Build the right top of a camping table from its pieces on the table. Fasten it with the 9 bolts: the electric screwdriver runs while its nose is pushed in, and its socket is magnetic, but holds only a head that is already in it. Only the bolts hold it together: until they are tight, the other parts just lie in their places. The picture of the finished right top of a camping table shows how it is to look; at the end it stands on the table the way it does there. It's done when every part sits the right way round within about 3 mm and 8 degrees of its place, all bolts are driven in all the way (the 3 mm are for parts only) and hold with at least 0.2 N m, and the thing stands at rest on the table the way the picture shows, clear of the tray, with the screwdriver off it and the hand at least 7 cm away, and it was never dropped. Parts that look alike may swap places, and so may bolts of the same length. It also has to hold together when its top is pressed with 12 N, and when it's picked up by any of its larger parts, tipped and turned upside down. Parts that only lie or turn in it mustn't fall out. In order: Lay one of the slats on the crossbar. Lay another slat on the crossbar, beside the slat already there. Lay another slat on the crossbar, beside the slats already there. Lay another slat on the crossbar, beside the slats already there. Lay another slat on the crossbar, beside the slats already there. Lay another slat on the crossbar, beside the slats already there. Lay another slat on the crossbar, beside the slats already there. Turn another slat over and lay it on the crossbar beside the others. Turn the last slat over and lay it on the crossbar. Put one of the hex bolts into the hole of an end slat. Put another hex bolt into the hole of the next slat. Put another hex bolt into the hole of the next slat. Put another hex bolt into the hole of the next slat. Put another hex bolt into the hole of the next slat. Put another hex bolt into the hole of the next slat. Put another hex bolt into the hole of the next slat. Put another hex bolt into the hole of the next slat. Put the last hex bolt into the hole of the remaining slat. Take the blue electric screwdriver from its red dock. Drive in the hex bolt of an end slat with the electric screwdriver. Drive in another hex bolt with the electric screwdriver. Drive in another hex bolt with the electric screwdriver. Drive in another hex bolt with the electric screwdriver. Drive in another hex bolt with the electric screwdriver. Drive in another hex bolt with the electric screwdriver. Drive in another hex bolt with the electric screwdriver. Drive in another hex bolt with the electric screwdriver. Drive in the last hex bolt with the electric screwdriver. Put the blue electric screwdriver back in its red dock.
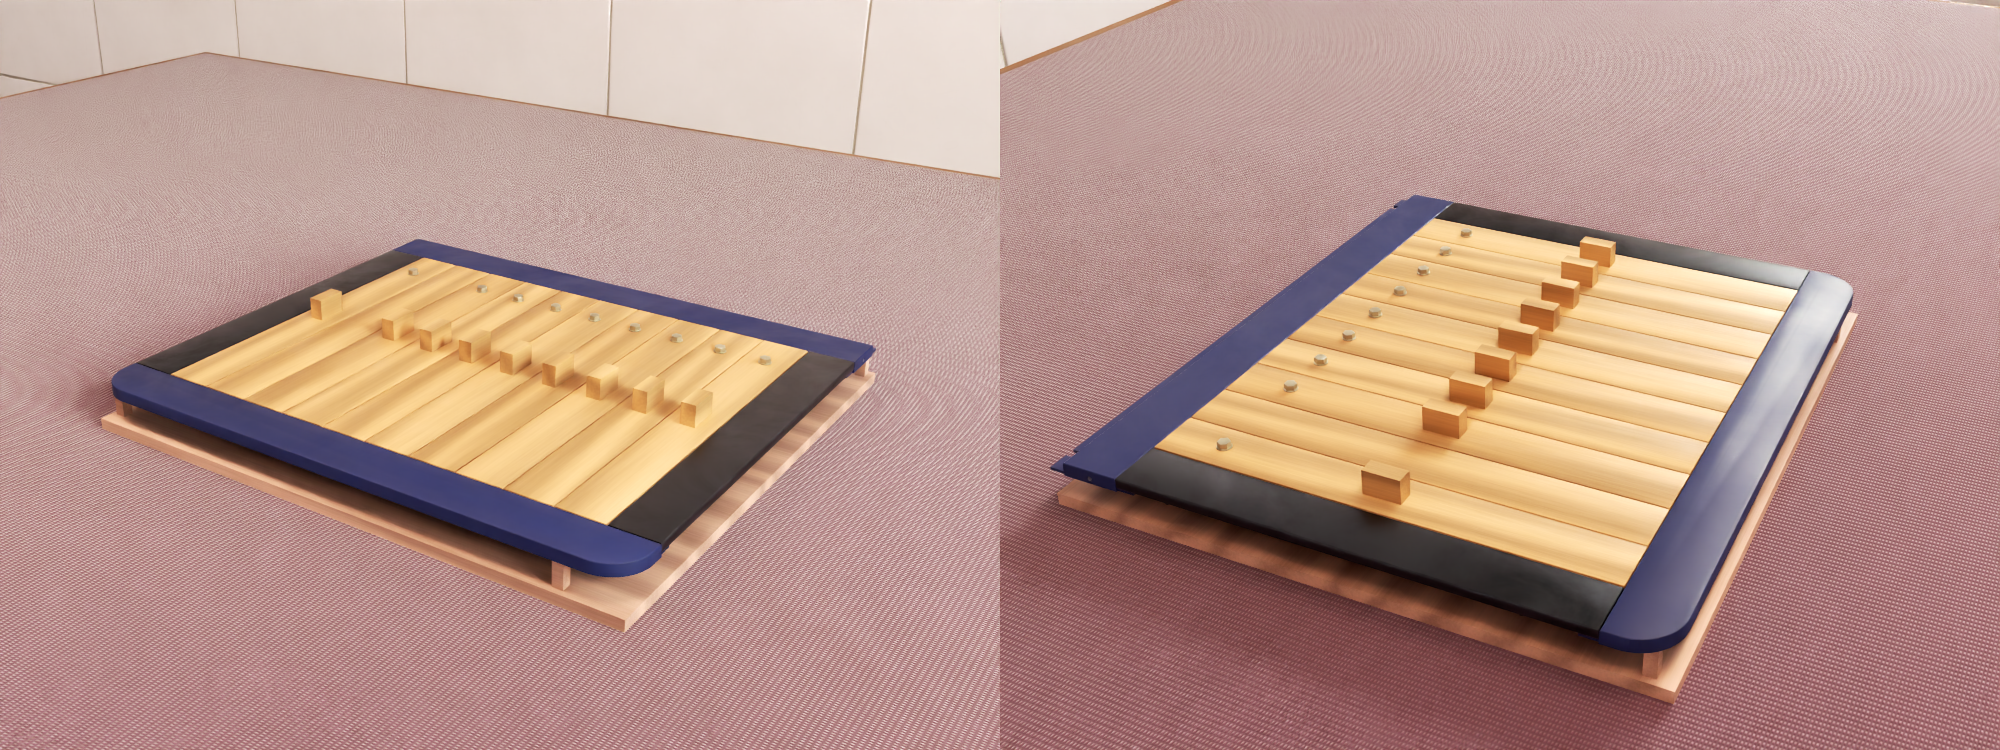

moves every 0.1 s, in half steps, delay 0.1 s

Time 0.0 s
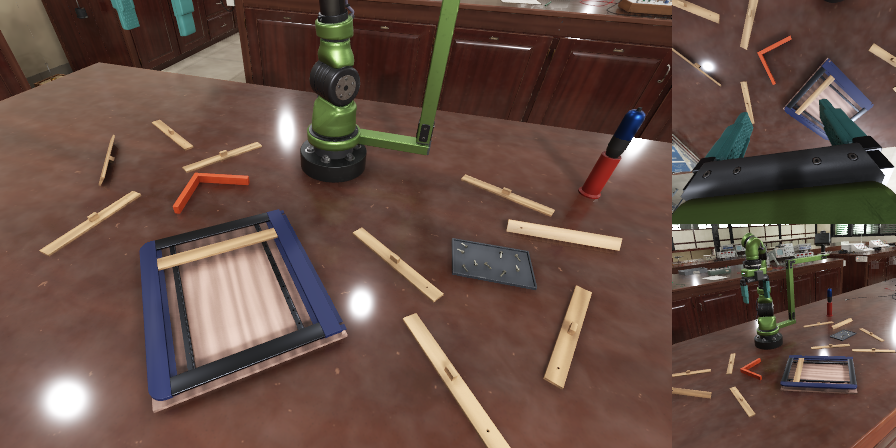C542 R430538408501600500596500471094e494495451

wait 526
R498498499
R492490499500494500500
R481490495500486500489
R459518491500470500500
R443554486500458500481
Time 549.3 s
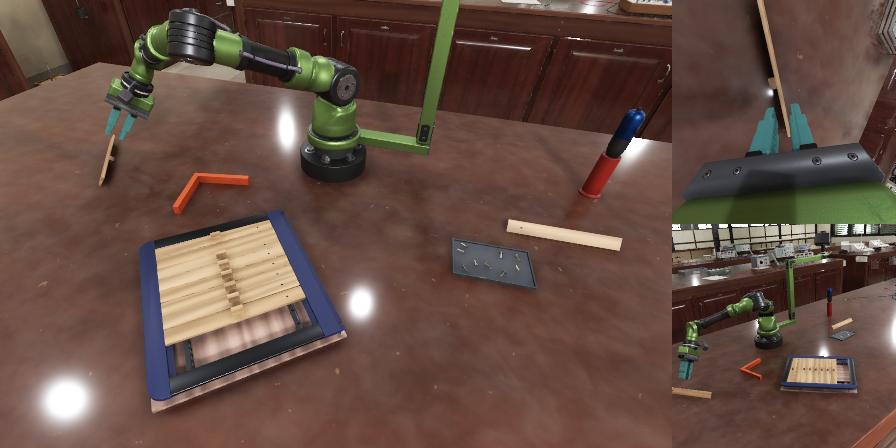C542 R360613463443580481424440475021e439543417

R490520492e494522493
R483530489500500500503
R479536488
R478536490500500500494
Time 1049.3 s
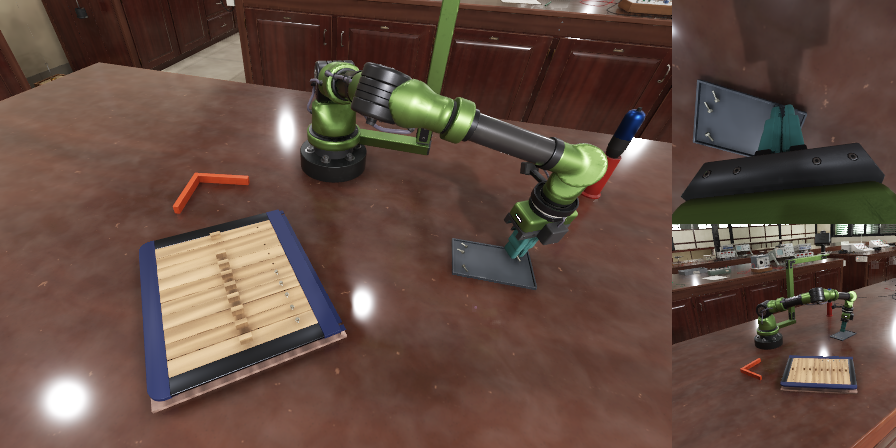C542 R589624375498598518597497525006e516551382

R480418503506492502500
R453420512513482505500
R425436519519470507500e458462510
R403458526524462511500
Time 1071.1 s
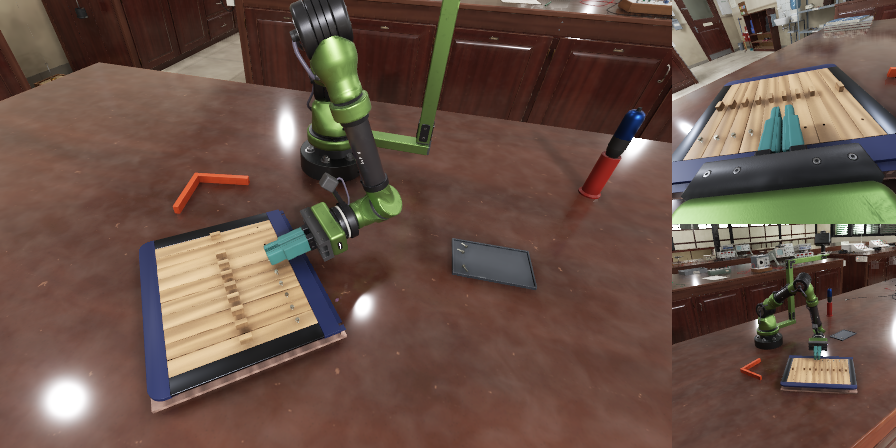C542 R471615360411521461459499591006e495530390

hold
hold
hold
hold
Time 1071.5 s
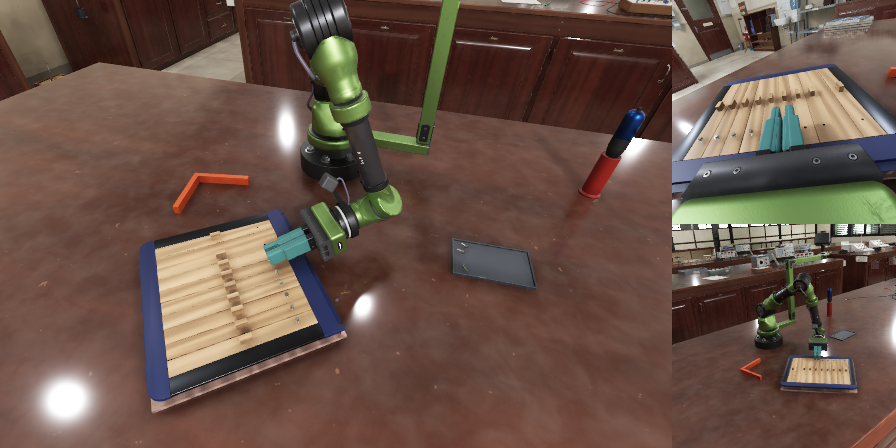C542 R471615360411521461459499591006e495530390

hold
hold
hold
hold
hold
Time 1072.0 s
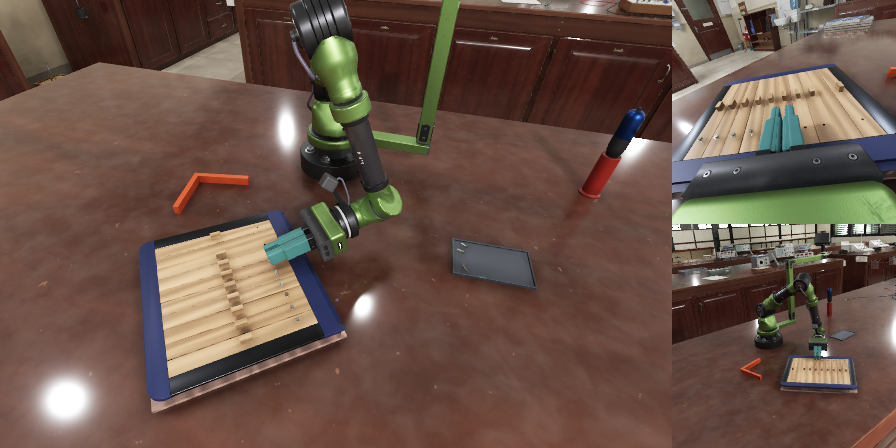C542 R471615360411521461459499591006e495530390

hold
hold
hold
hold
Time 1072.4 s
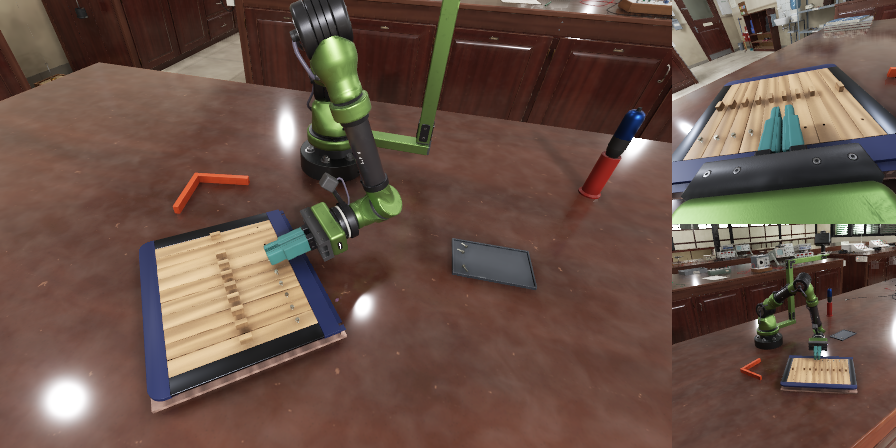C542 R471615360411521461459499591006e495530390

hold
hold
R500504500
R502500501
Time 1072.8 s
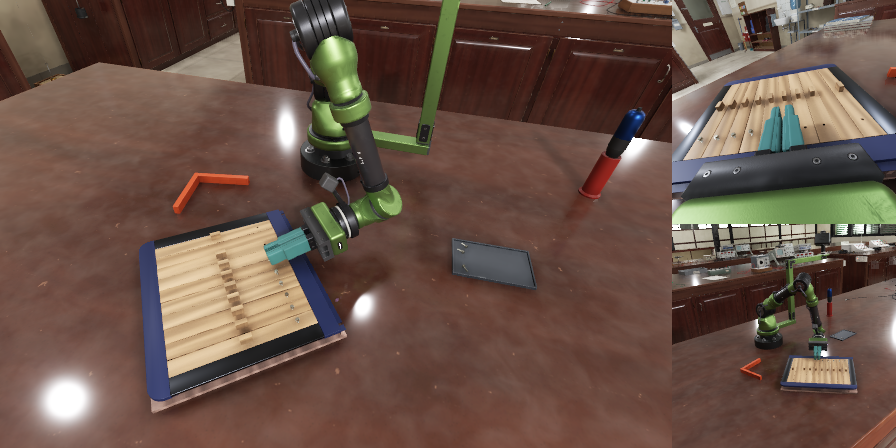C542 R471615360411521461459499591006e495530390

R502498501499500497500
R500496500
hold
hold
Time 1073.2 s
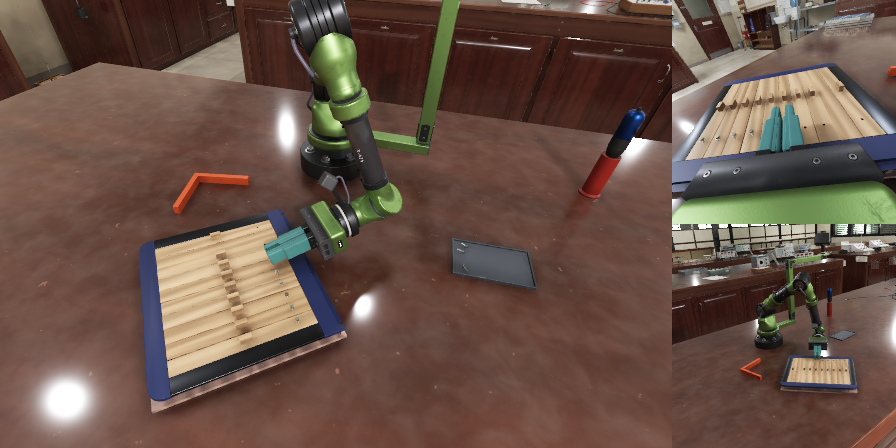C542 R472614360411522460459499591006e494530391

hold
R501502498
R501504498
R500504500
R500504500
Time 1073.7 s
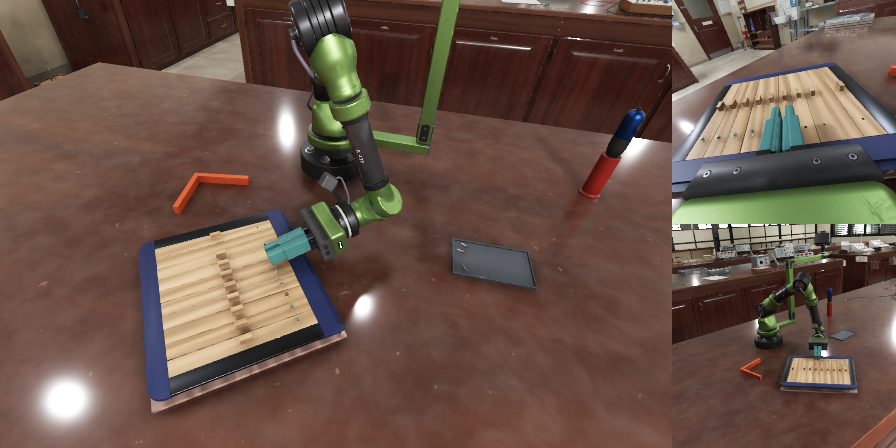C542 R472615360411522460459499591006e495530390

hold
hold
hold
hold
hold
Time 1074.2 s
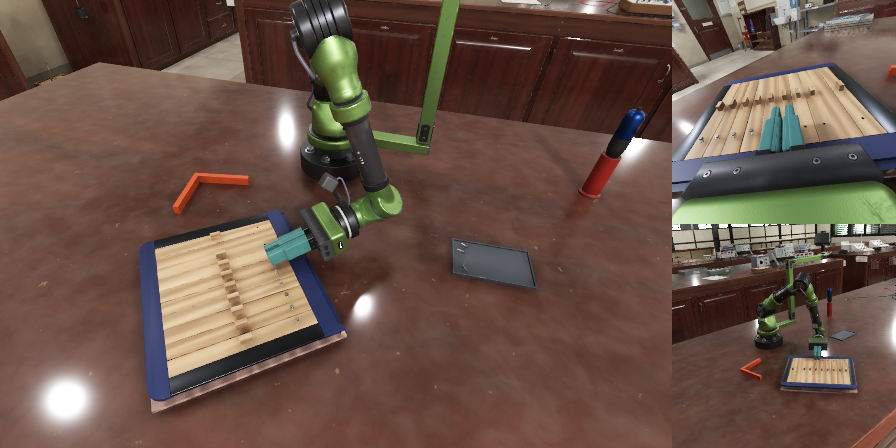C542 R472615360411522461459499591006e495530390

hold
hold
hold
hold
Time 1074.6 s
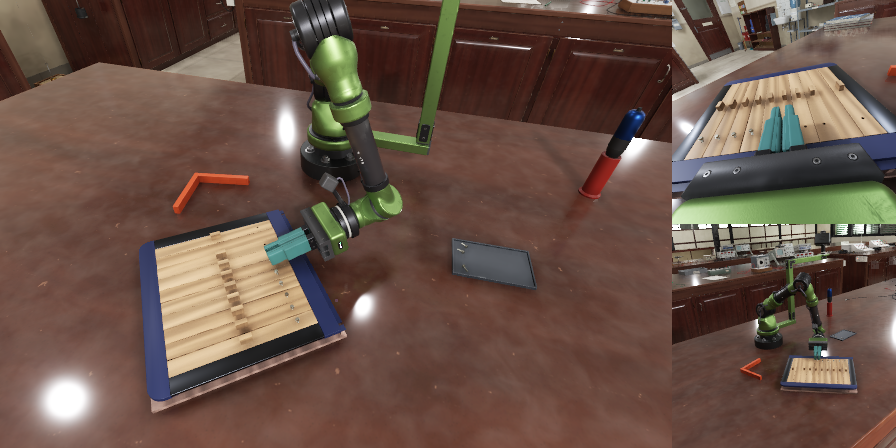C542 R472615360411522461459499591006e495530390

hold
hold
hold
hold
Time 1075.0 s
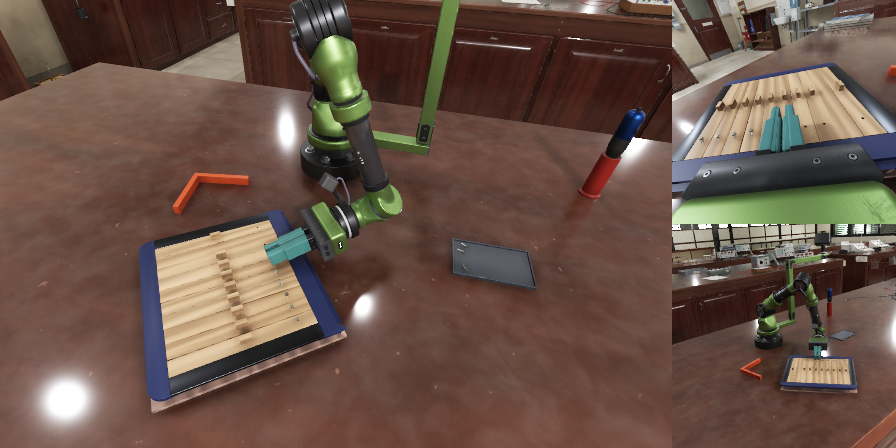C542 R472615360411522461459499591006e495530390

hold
hold
hold
hold
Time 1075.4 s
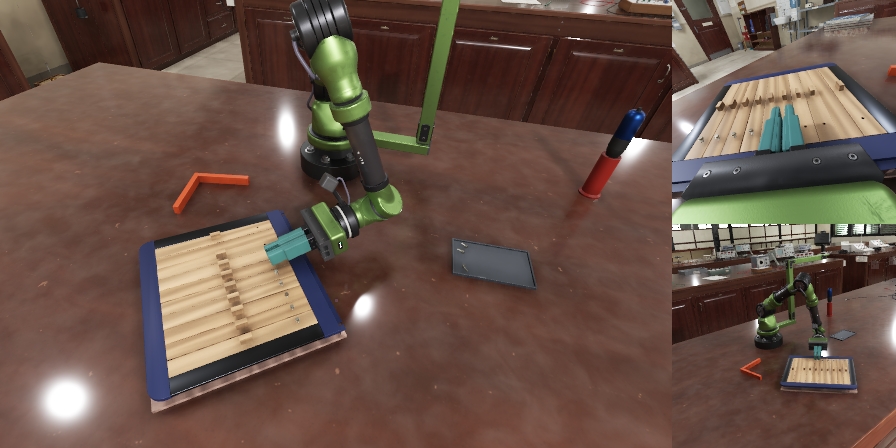C542 R472615360411522461459499591006e495530390

hold
hold
hold
hold
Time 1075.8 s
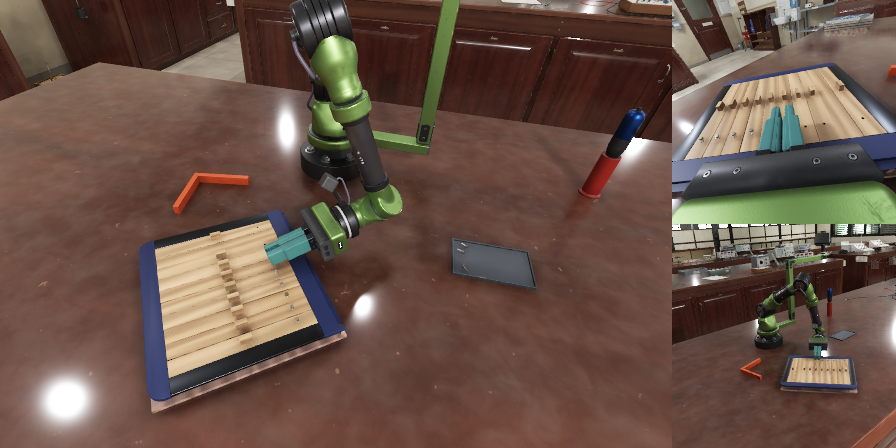C542 R472615360411522461459499591006e495530390

hold
hold
hold
hold
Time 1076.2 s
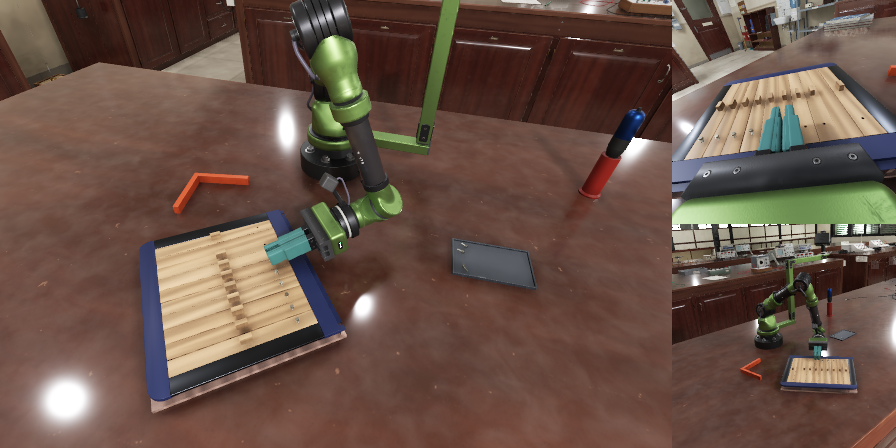C542 R472615360411522461459499591006e495530390

hold
hold
hold
hold
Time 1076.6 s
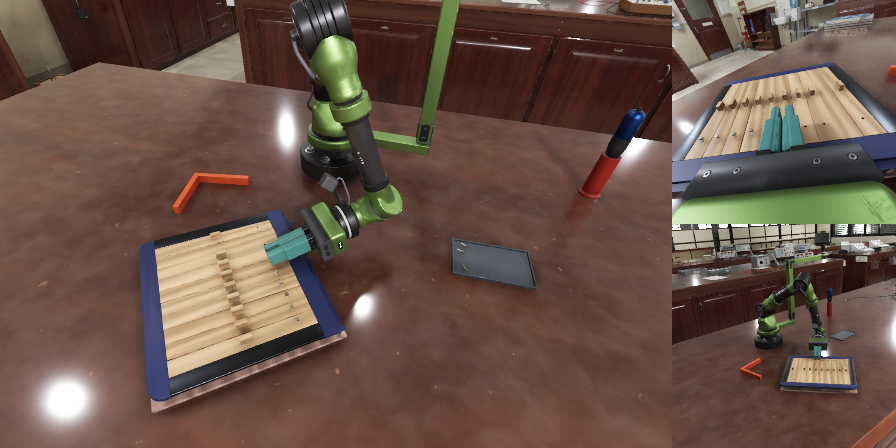C542 R472615360411522461459499591006e495530390

hold
hold
hold
hold
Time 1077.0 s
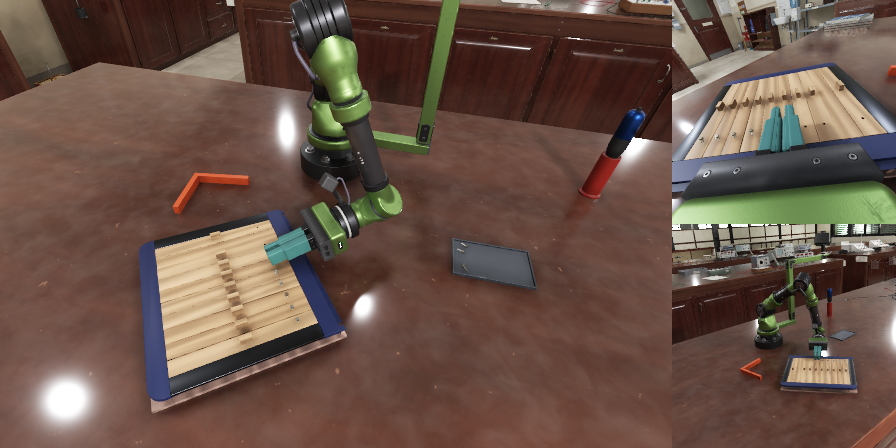C542 R472615360411522461459499591006e495530390

hold
hold
hold
hold
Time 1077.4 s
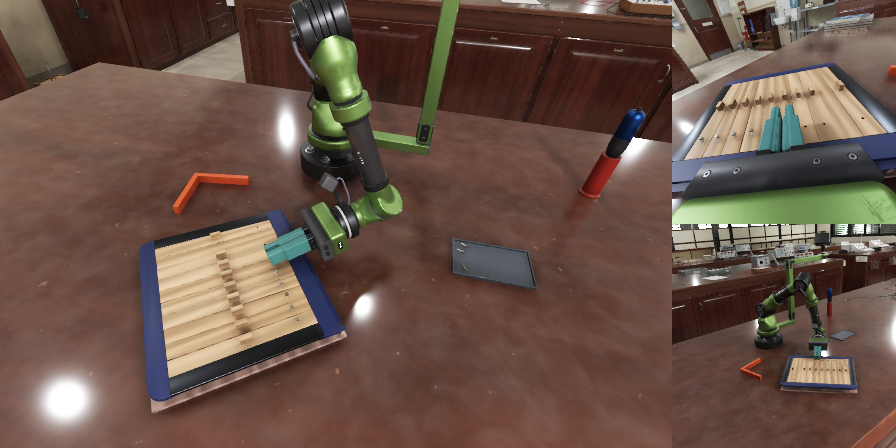C542 R472615360411522461459499591006e495530390

hold
hold
hold
hold
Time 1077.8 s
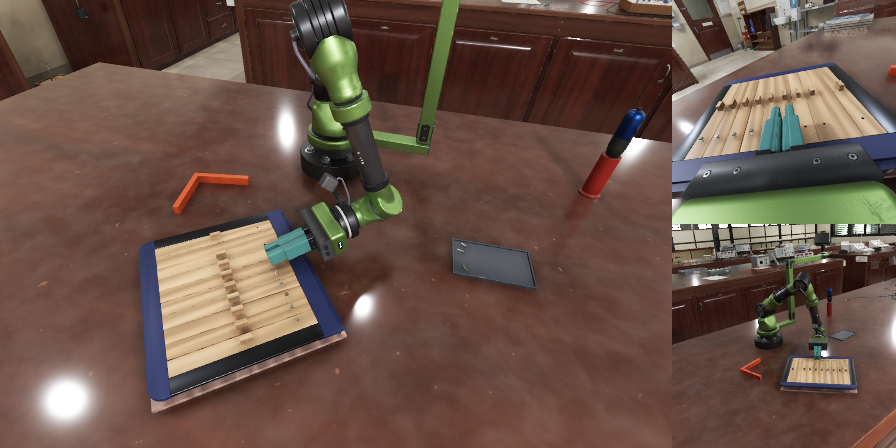C542 R472615360411522461459499591006e495530390

hold
hold
hold
hold
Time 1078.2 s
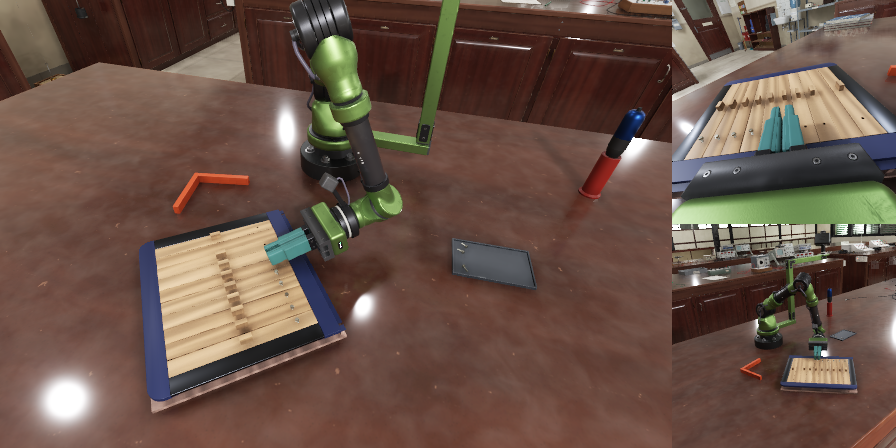C542 R472615360411522461459499591006e495530390

hold
hold
hold
hold
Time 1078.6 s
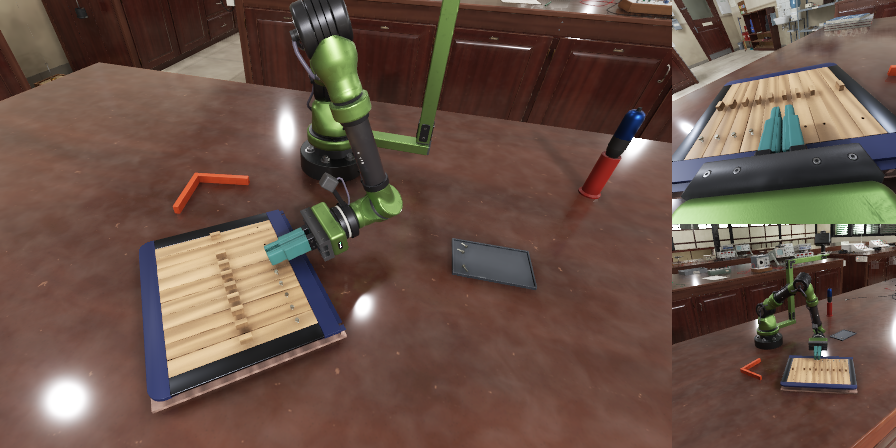C542 R472615360411522461459499591006e495530390

hold
hold
hold
hold
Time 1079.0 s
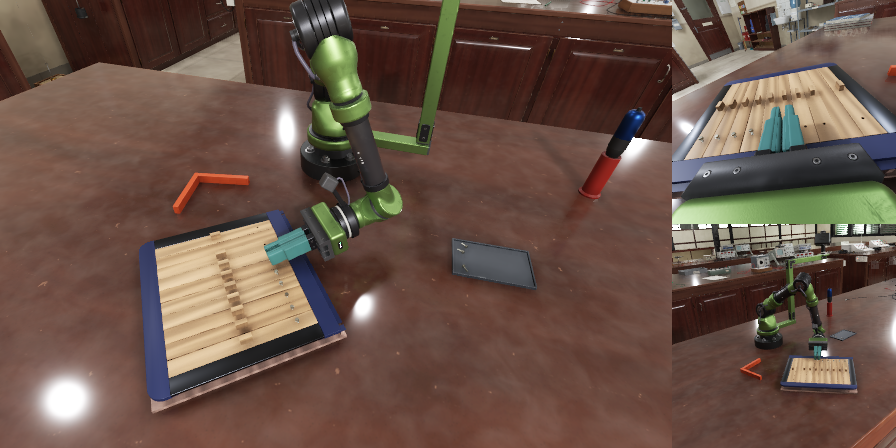C542 R472615360411522461459499591006e495530390

hold
hold
hold
hold
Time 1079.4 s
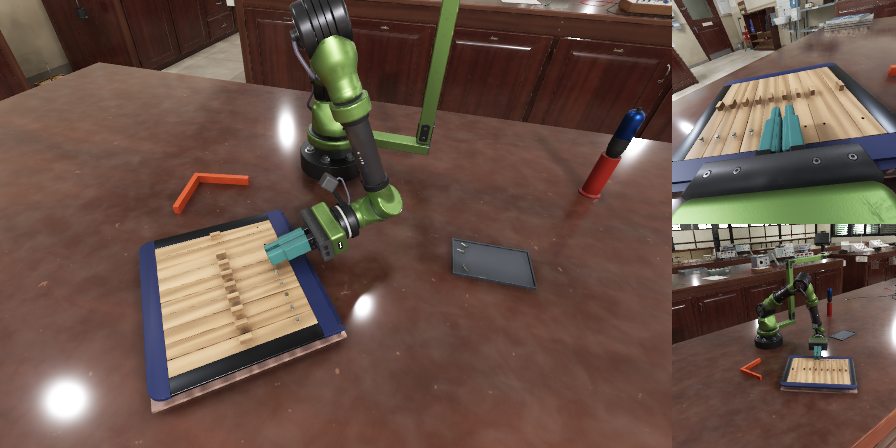C542 R472615360411522461459499591006e495530390

hold
hold
hold
hold
